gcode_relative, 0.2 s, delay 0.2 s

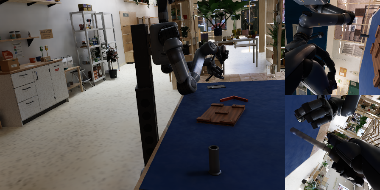R 482 80 318, 95 6 -31, -9 99 -10, 0, tips 68 95 79, 23 31 74, 6 27 64, -12 25 62. L 429 124 171, 49 -77 -42, 46 63 -62, 0, tips 17 -41 107, 24 -52 109, 6 -44 68, -13 -42 60. Base. Camera 38 -1691 576, -10 96 -25, 99 7 -11

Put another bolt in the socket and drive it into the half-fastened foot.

T2 G91 G1 X0.1 Y-14.8 Z3.4 A-3.7 B-6.7 C-1.0 S0.0
